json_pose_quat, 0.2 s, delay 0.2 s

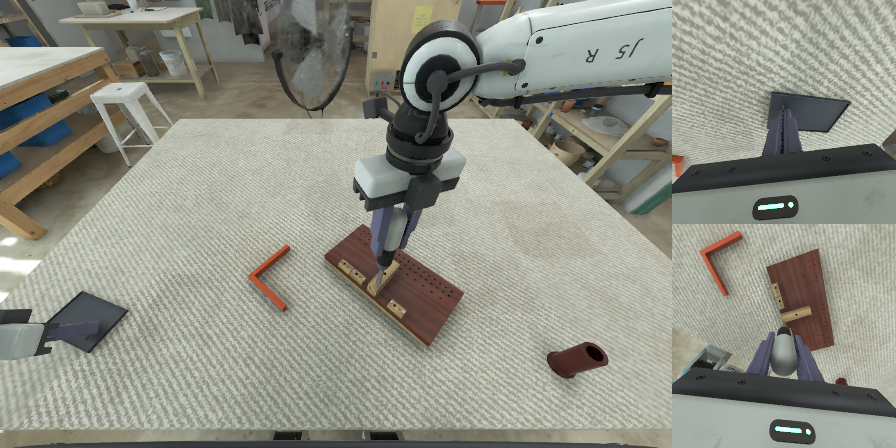R 396 -90 228, 0 0 -100, 34 -94 0, 34. L 324 529 25, 42 0 -91, 1 100 0, 2. Base. Head 0 48. Camera 149 0 551, 67 0 -74, 0 -100 0
{"right": {"position": [0.396, -0.090, 0.228], "rotation": [0.002, -0.985, -0.173, 0.000], "gripper": 0.034}, "left": {"position": [0.324, 0.529, 0.025], "rotation": [0.217, 0.003, 0.976, 0.000], "gripper": 0.002}, "base": [0.000, 0.000, 0.000], "head": [0.000, 0.837]}

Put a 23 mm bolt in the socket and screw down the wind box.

{"right": {"position": [0.396, -0.090, 0.229], "gripper": 0.000}, "left": {"position": [0.323, 0.530, 0.019], "gripper": 0.000}}
